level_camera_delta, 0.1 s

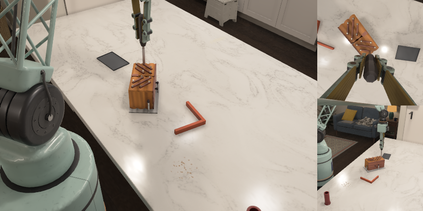R -65 571 1103, 0 100 3, -67 -2 74, 28. Base. Camera 822, 0 65 76, 100 0 0

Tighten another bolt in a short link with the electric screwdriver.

R500502499500500500472 B500500500
